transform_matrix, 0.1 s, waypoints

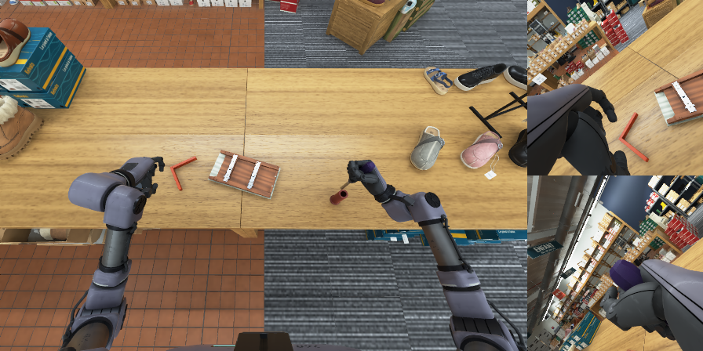R 454 -256 1083, 8 99 6, 99 -9 11, 0, tips 35 64 102, 21 39 66, 5 38 66, -11 34 62, -26 31 59. L 439 350 1042, 0 0 -100, -100 0 0, 26, tips 15 -18 108, 23 -74 110, 5 -43 74, -11 -40 66, -27 -38 60. Base. Head 0 69. Camera 215 0 1645, 36 0 -93, 0 -100 0
right matrix: -0.116 0.990 0.083 0.454 -0.054 -0.090 0.994 -0.256 0.992 0.111 0.064 1.083; gripper: 0.000; thumb: 0.035 0.064 0.102; index: 0.021 0.039 0.066; middle: 0.005 0.038 0.066; ring: -0.011 0.034 0.062; little: -0.026 0.031 0.059
left matrix: -0.004 -1.000 0.001 0.439 -1.000 0.004 -0.002 0.350 0.002 -0.001 -1.000 1.042; gripper: 0.026; thumb: 0.015 -0.018 0.108; index: 0.023 -0.074 0.110; middle: 0.005 -0.043 0.074; ring: -0.011 -0.040 0.066; little: -0.027 -0.038 0.060
base: 0.000 0.000 0.000
head: -0.001 1.200

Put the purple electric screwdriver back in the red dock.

right matrix: -0.118 0.990 0.083 0.455 -0.050 -0.089 0.995 -0.255 0.992 0.113 0.060 1.084; thumb: 0.035 0.065 0.102; index: 0.019 0.046 0.060; middle: 0.008 0.047 0.058; ring: -0.008 0.043 0.054; little: -0.025 0.041 0.047
left matrix: -0.001 -1.000 -0.003 0.441 -1.000 0.001 -0.004 0.351 0.004 0.003 -1.000 1.043; index: 0.024 -0.074 0.110; ring: -0.012 -0.040 0.066; little: -0.027 -0.038 0.059
base: -0.019 -0.017 0.000
head: 0.004 1.200
